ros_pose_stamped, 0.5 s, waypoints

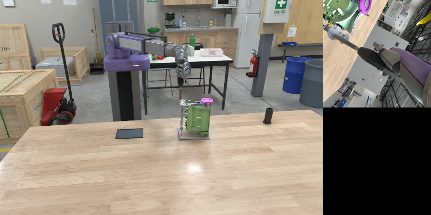R 777 302 332, 63 -72 -30, 74 67 -7, 0, tips 64 96 79, 21 44 88, 5 35 82, -11 32 77, -28 39 73. Base. Camera 1826 121 659, -90 10 -42, 11 99 -1
pose: {position: {x: 0.7774, y: 0.3019, z: 0.3316}, orientation: {x: 0.307, y: 0.744, z: -0.265, w: 0.531}}
gripper: {position: 0.0000}
thumb: {thumb_x: 0.0645, thumb_y: 0.0962, thumb_z: 0.0791}
index: {index_x: 0.0213, index_y: 0.0438, index_z: 0.0883}
middle: {middle_x: 0.0047, middle_y: 0.0353, middle_z: 0.0818}
ring: {ring_x: -0.0109, ring_y: 0.0322, ring_z: 0.0769}
little: {little_x: -0.0277, little_y: 0.0393, little_z: 0.0730}
base: {forward: 0.0000, left: 0.0000, turn_left: 0.000}

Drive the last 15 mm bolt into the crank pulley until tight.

pose: {position: {x: 0.7771, y: 0.3023, z: 0.3366}, orientation: {x: 0.306, y: 0.742, z: -0.266, w: 0.533}}
thumb: {thumb_x: 0.0645, thumb_y: 0.0957, thumb_z: 0.0793}
index: {index_x: 0.0213, index_y: 0.0417, index_z: 0.0834}
middle: {middle_x: 0.0048, middle_y: 0.0347, middle_z: 0.0765}
ring: {ring_x: -0.0108, ring_y: 0.0318, ring_z: 0.0723}
little: {little_x: -0.0275, little_y: 0.0390, little_z: 0.0711}
